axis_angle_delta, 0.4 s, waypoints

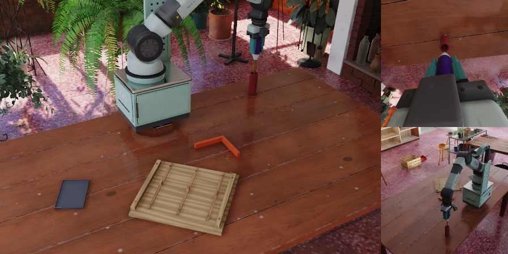R -35 539 228, 1 0 -100, 6 -100 0, 35. Camera 1553 -698 1068, -73 42 -54, 48 88 2

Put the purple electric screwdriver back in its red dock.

position: 0.0 0.2 -5.2; rotation: -0.71 0.63 0.32 0.2; gripper: 2.5
